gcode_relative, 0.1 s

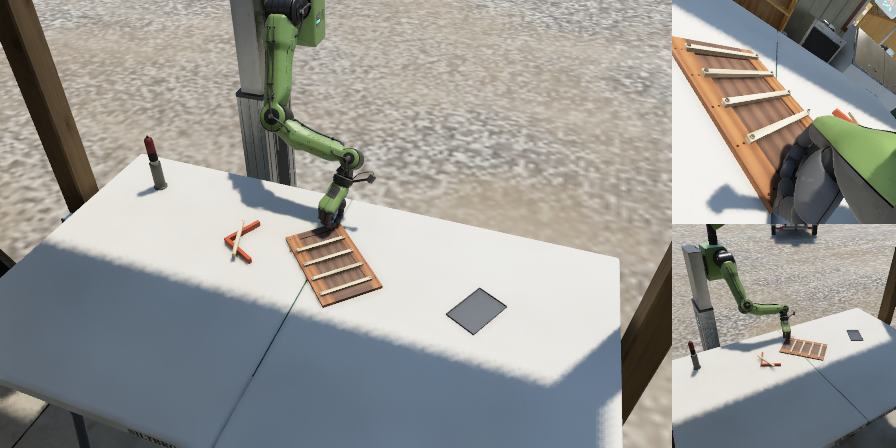R 358 -529 15, 0 -1 -100, -37 -93 1, 0, tips 17 38 105, 20 53 107, 7 45 76, -10 41 67. Base. Camera 822 -1827 1197, -25 72 -65, 95 33 -1

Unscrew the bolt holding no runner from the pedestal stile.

G4 P0
